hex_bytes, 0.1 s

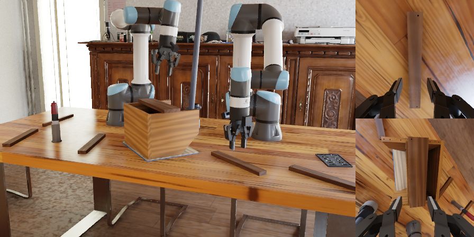R -62 142 1613, -14 99 -7, -88 -16 -45, 52. L 239 405 1364, 0 100 0, 84 0 54, 51. Camera 491, 0 22 98, 100 0 0

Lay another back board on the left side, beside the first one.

80080080080080080063280F801872800800800677
